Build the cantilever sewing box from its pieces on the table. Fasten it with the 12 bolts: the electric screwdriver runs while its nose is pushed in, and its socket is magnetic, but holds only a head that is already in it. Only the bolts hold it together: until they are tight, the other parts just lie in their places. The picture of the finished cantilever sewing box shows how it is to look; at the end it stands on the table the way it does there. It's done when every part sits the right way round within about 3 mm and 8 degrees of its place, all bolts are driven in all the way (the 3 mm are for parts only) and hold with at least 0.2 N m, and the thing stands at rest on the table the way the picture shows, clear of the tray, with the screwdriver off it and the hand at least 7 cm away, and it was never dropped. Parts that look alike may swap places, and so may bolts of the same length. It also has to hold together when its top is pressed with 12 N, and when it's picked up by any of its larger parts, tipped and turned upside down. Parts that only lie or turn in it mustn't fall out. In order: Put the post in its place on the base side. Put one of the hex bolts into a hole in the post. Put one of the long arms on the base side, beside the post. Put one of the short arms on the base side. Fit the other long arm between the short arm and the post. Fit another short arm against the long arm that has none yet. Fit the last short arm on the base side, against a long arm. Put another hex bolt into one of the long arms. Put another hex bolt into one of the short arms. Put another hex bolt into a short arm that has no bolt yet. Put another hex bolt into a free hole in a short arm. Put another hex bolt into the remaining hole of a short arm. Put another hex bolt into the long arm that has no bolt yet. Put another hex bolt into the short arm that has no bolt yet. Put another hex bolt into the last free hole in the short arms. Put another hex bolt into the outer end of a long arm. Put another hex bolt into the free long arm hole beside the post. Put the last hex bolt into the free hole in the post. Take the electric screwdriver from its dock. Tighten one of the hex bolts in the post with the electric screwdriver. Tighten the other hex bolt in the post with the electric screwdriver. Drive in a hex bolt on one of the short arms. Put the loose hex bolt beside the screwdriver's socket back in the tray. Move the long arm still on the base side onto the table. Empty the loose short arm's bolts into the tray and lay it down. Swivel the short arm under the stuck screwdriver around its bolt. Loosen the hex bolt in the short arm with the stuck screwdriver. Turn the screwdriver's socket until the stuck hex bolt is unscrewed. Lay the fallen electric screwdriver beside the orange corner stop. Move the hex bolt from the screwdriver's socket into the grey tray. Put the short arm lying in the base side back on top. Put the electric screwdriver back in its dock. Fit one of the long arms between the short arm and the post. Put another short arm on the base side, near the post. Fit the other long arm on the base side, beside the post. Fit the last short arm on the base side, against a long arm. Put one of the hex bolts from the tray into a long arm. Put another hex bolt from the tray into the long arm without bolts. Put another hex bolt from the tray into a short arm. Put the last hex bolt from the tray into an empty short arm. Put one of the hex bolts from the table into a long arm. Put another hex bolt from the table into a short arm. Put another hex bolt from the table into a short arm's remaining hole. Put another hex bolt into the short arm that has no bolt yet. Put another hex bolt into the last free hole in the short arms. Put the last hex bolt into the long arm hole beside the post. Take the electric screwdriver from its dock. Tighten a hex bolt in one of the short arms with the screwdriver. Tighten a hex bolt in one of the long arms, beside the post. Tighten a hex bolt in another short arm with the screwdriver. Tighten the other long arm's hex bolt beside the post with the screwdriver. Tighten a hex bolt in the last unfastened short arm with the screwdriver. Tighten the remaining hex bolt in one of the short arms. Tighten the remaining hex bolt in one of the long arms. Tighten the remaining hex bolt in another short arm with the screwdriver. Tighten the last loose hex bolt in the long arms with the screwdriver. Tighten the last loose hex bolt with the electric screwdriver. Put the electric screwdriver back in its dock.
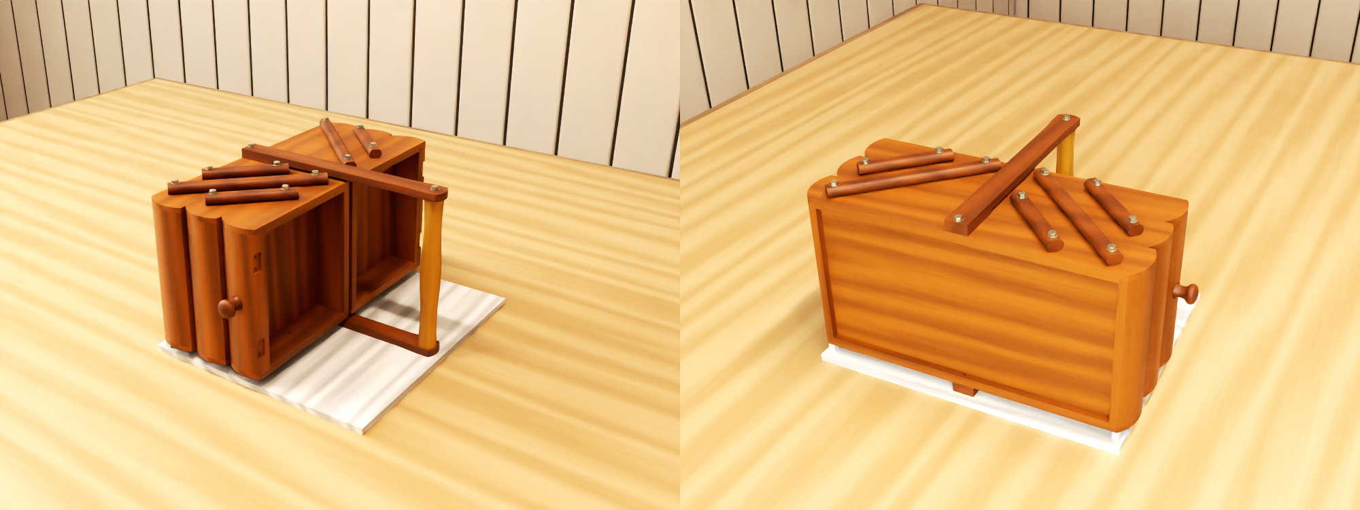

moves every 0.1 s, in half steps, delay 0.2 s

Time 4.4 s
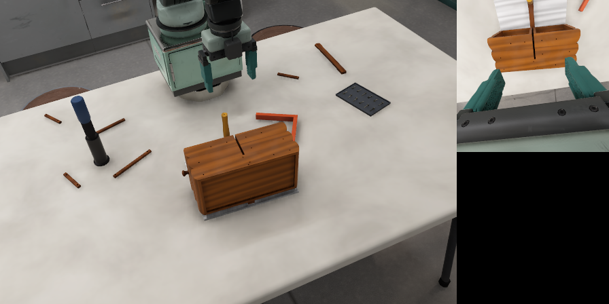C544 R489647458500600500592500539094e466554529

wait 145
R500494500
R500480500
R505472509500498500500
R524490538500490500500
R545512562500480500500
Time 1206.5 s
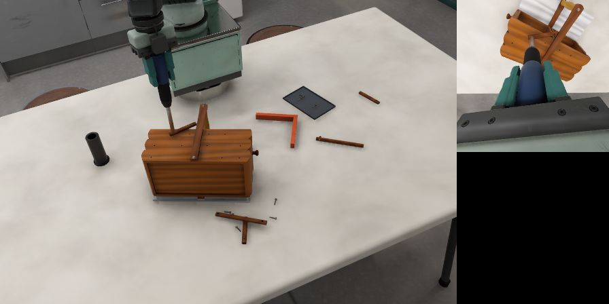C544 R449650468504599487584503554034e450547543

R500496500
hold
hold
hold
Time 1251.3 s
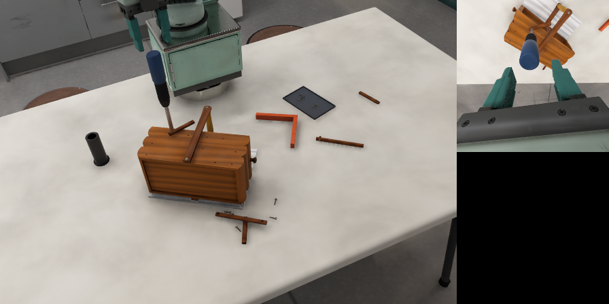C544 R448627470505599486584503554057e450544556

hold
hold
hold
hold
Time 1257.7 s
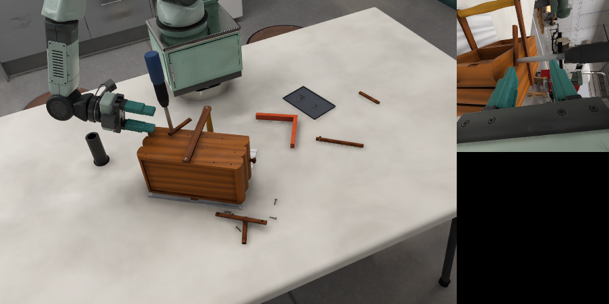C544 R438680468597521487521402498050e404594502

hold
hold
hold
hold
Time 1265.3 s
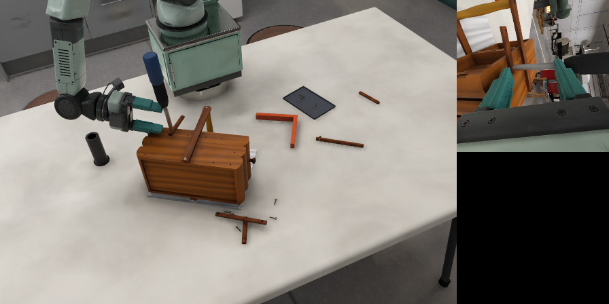C544 R443680468597521487521402498064e407592501

hold
hold
hold
hold
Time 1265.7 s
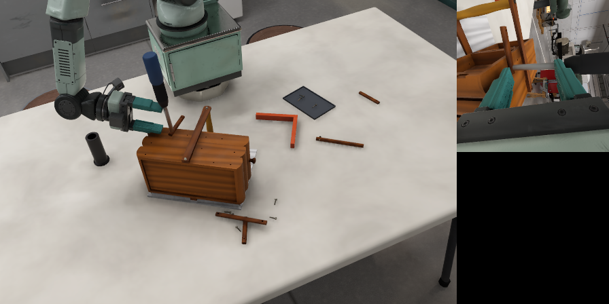C544 R443680468597521487521402498064e407592501

hold
hold
hold
hold
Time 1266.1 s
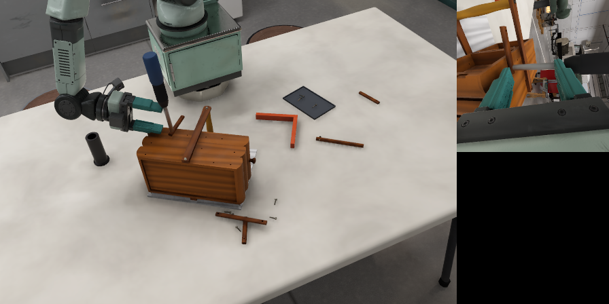C544 R443680468597521487521402498064e407593501

R501500499500500500507
hold
hold
hold
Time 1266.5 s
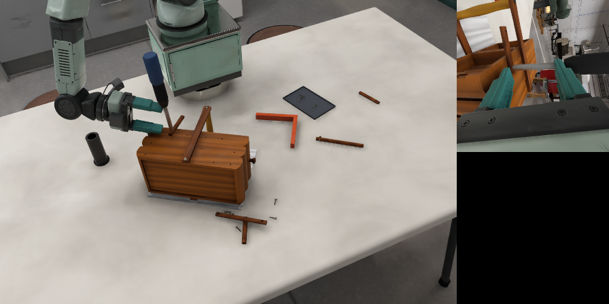C544 R443680468597521487521402498070e406593501

hold
hold
hold
hold
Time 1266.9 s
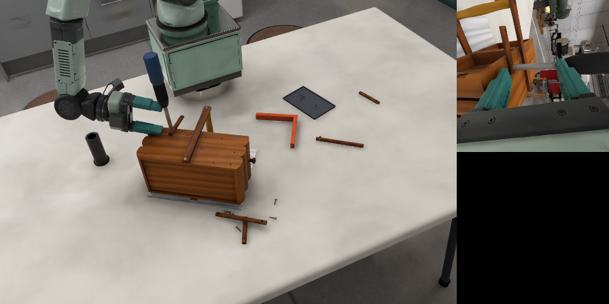C544 R443680468597521487521402498070e406593501

hold
hold
hold
hold
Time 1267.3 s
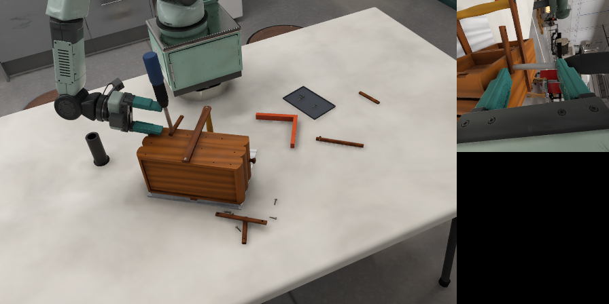C544 R443680468597521487521402498070e406593501

hold
hold
hold
hold
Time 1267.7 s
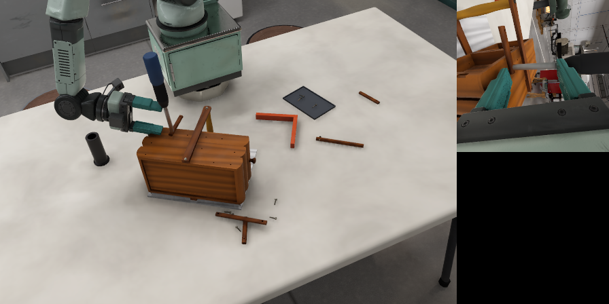C544 R443680468597521487521402498070e406593501

hold
hold
hold
hold
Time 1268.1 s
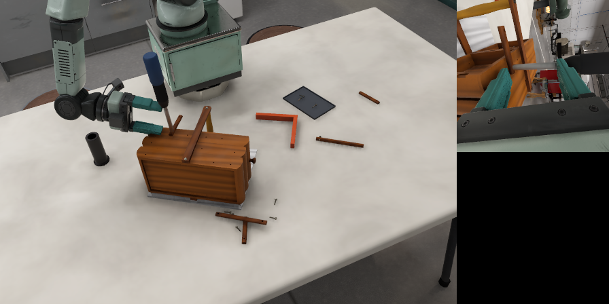C544 R443680468597521487521402498070e406593501

hold
hold
hold
hold
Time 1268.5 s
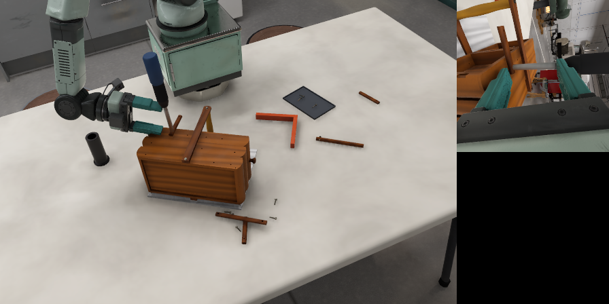C544 R443680468597521487521402498070e406593501

hold
hold
hold
hold
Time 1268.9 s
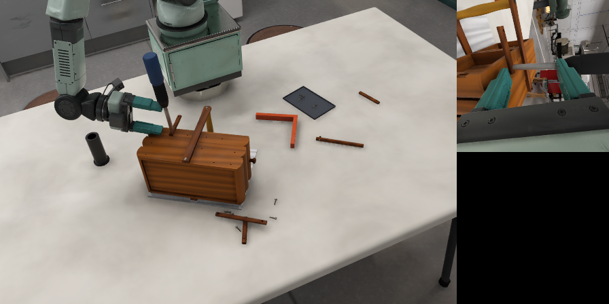C544 R443680468597521487521402498070e406593501

hold
hold
hold
hold
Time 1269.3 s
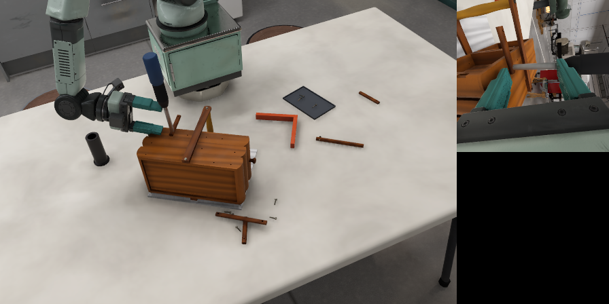C544 R443680468597521487521402498070e406593501

hold
hold
R501500501501500501506
hold
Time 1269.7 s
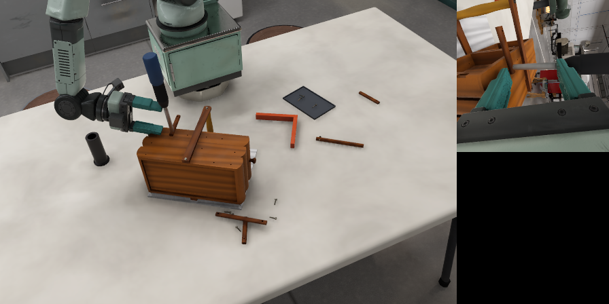C544 R443680468597521487521402498070e406593501

hold
R501498499
hold
hold
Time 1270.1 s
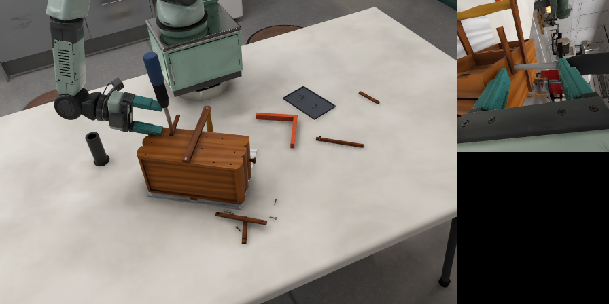C544 R443680468597522487521402497074e407593501

hold
hold
hold
hold
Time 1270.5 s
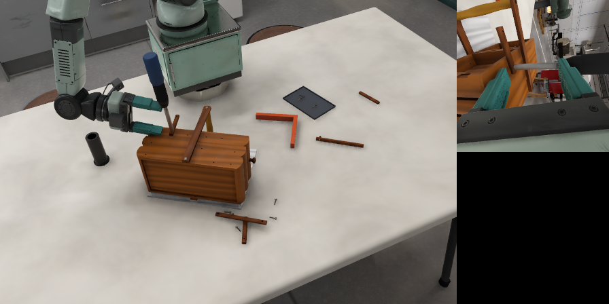C544 R443680468597521487521402498074e407593501

hold
hold
hold
hold
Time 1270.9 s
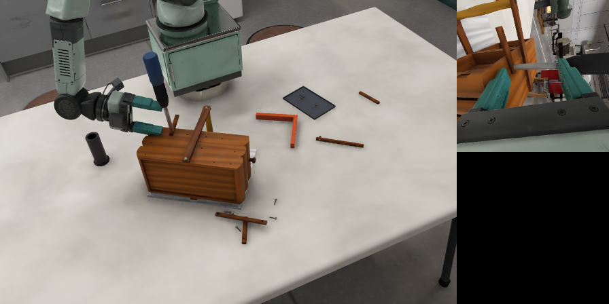C544 R443680468597521487521402498074e407593501

hold
hold
hold
hold
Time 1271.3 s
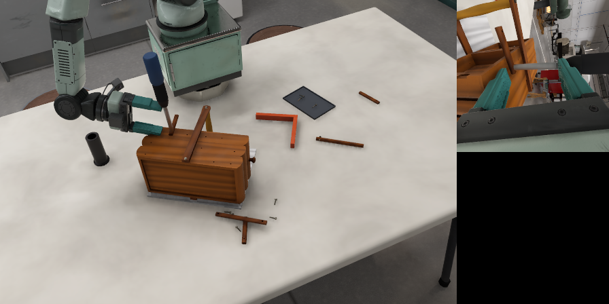C544 R443680468597521487521402498074e406593501

hold
hold
hold
hold
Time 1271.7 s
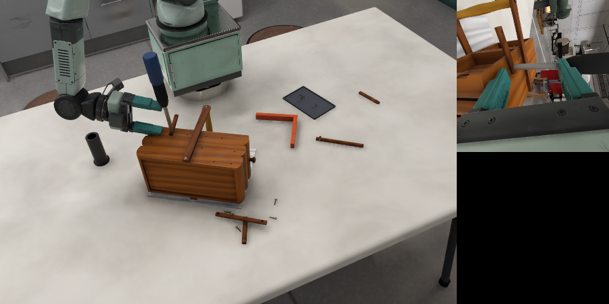C544 R443680468597521487521402498074e406593501

hold
hold
hold
hold
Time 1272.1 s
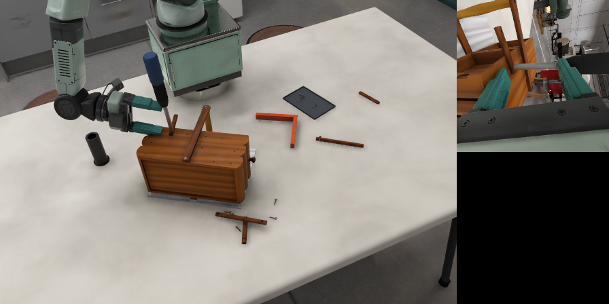C544 R443680468597521487521402498074e406593501

hold
hold
hold
hold
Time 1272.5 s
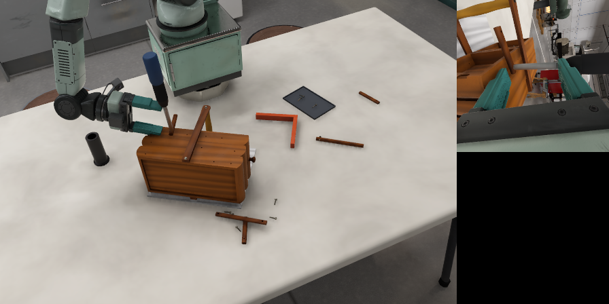C544 R443680468597521487521402498074e406593501

hold
hold
hold
hold
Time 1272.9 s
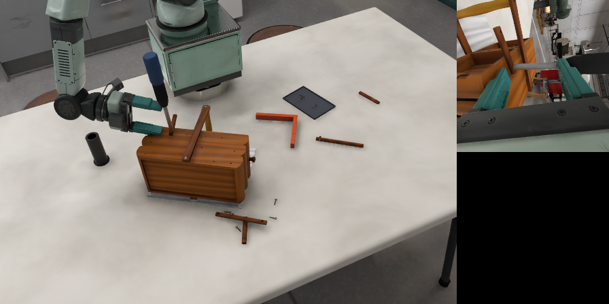C544 R443680468597521487521402498074e406593501

hold
hold
hold
hold
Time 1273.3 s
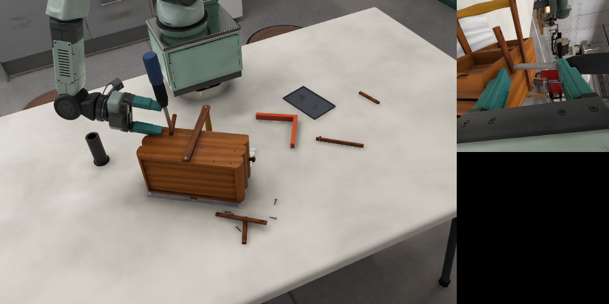C544 R443680468597521487521402498074e406593501

hold
hold
hold
hold
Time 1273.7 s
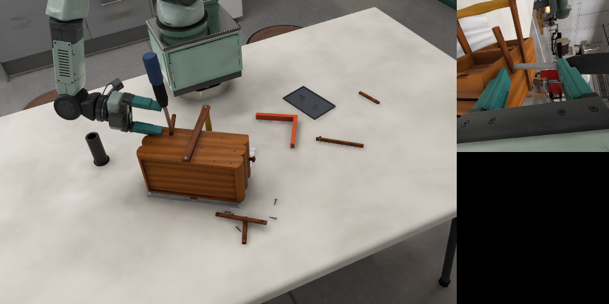C544 R442680468597521487521402498074e406593501

hold
R503500500
R501502499
hold
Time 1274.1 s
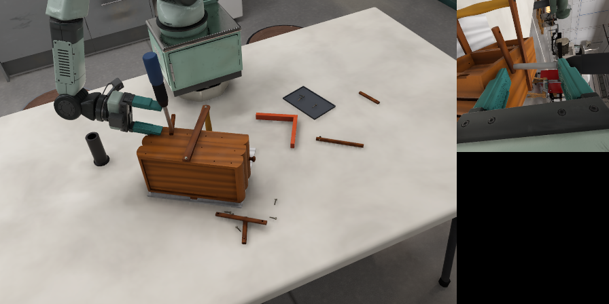C544 R443680468597521487521402498074e406593501

hold
hold
R503500500
hold
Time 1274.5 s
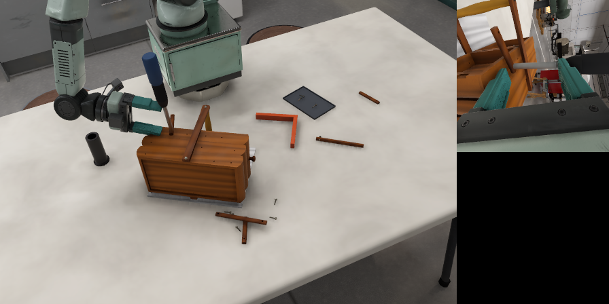C544 R442680468597521487521402498074e406593501

hold
hold
hold
R503500500499500501507
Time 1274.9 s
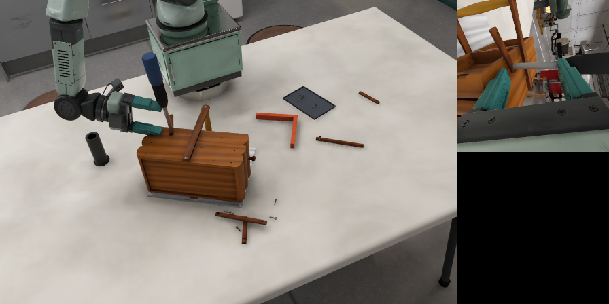C544 R442680468597521487521402497074e406593501

hold
hold
hold
hold
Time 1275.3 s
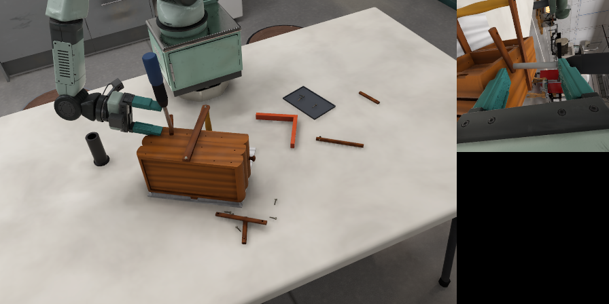C544 R442680468597520487520402498075e406593501

hold
hold
hold
hold
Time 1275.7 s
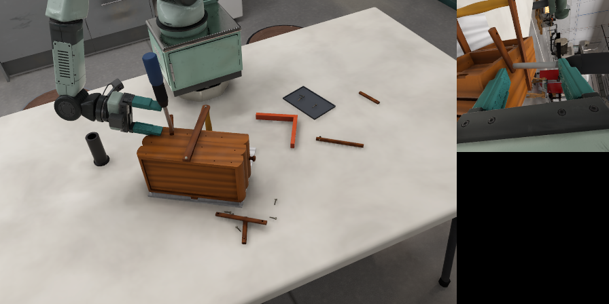C544 R442680468597520487520402498075e406593501

hold
hold
hold
hold
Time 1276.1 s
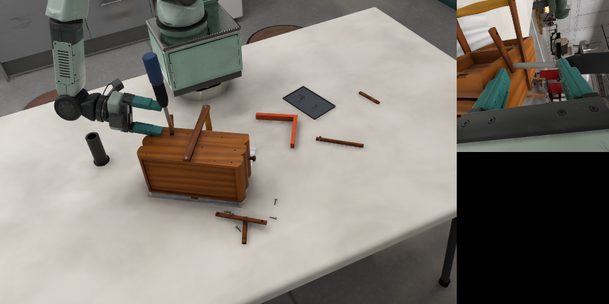C544 R443680468597520487520402498075e406593501

hold
hold
hold
hold
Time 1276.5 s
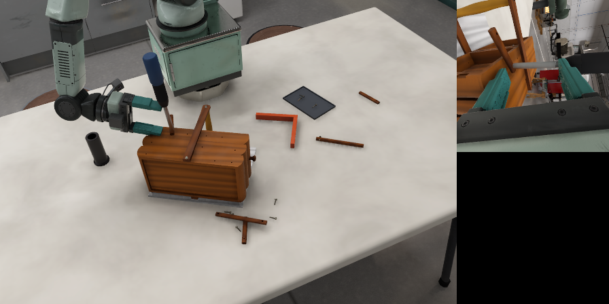C544 R443680468597520487520402498075e406593501

hold
hold
hold
hold
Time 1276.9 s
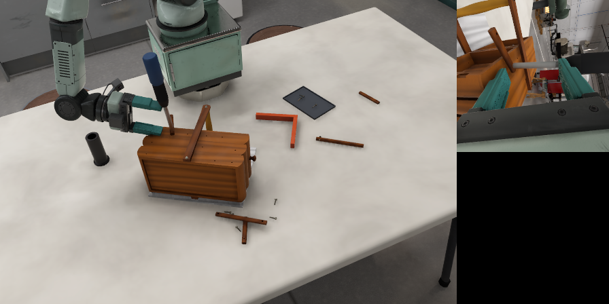C544 R443680468597520487520402498075e406593501

hold
hold
hold
hold
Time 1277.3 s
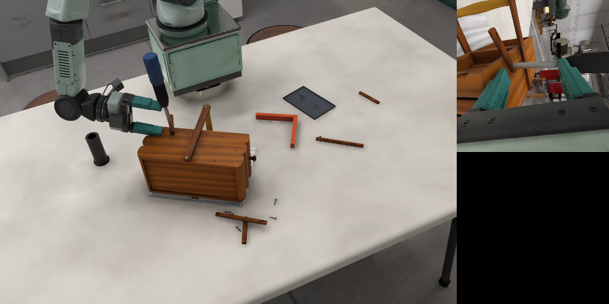C544 R443680468597520487520402498075e406593501

hold
hold
hold
hold
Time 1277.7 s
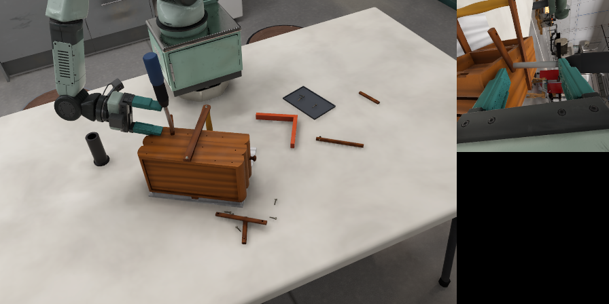C544 R443680468597520487520402498075e406593501

hold
hold
hold
hold
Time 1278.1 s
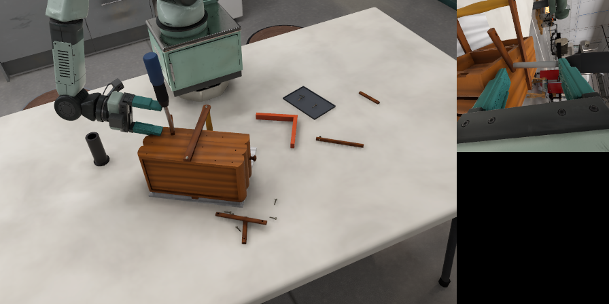C544 R443680468597520487520402498075e406593501

hold
hold
hold
hold
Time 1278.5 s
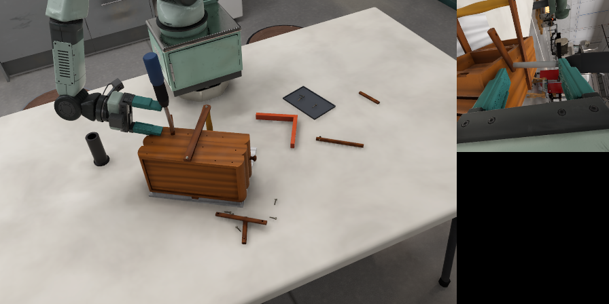C544 R443680468597520487520402498075e406593501

hold
hold
hold
hold
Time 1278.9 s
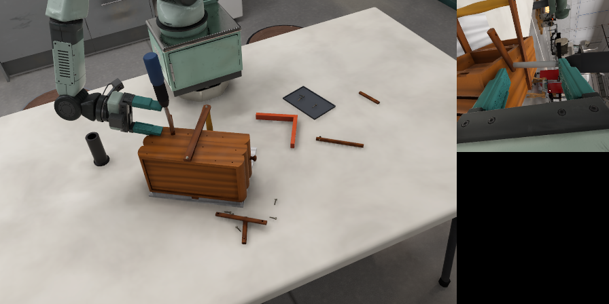C544 R443680468597520487520402498076e406593501

hold
hold
hold
hold
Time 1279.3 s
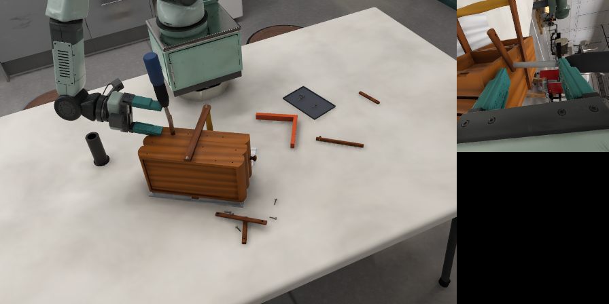C544 R443680468597520487520402498076e406593501

hold
hold
hold
hold
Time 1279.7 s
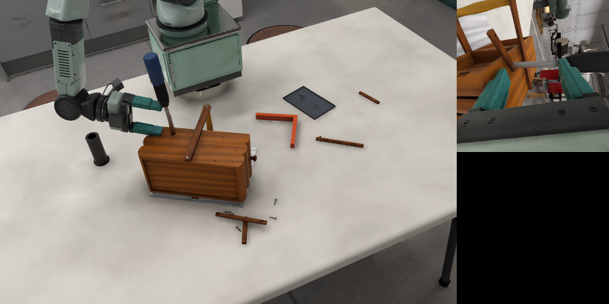C544 R443680468597520487520402498076e406593501

hold
hold
hold
hold
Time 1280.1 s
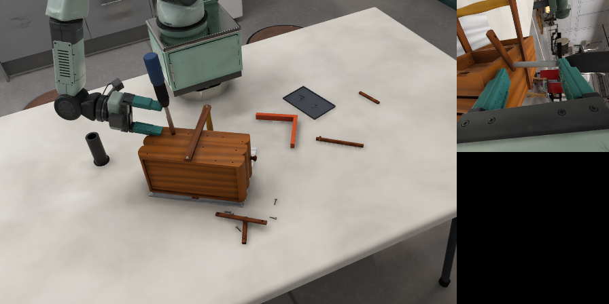C544 R443680468597521487521402498076e406593501

hold
hold
hold
hold
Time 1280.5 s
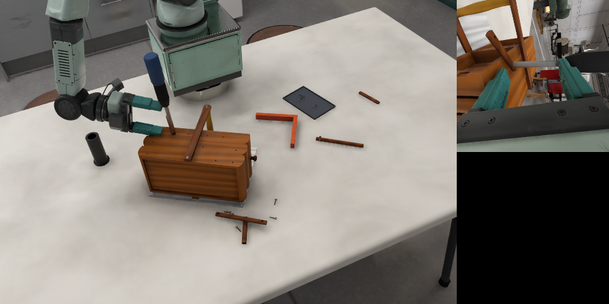C544 R443680468597521487521402498076e406593501

hold
hold
hold
hold
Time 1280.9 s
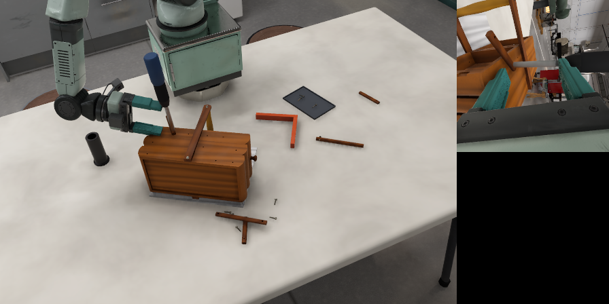C544 R442680468597520487520402498076e406593501

hold
hold
hold
hold
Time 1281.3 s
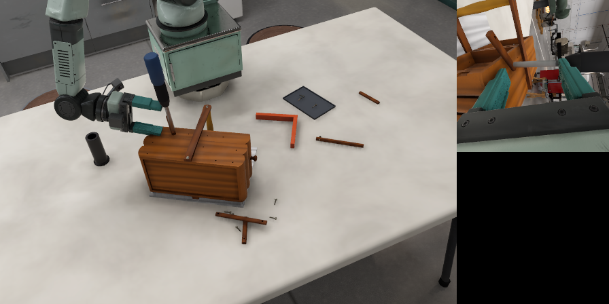C544 R443680468597521487520402498076e406593501

hold
hold
hold
hold
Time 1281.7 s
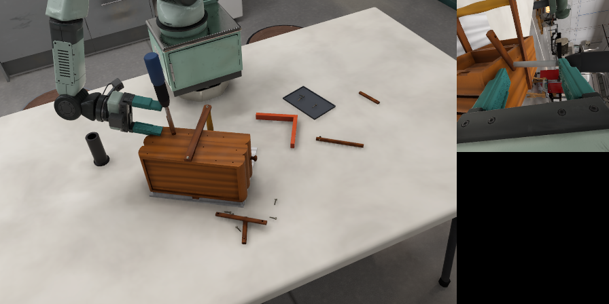C544 R443680468597521487520402498076e406593501

hold
hold
hold
hold
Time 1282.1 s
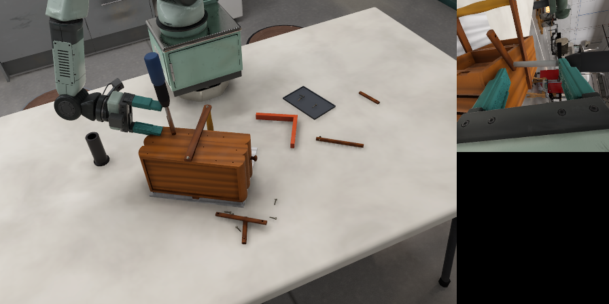C544 R443680468597521487520402498076e406593501

hold
hold
hold
hold
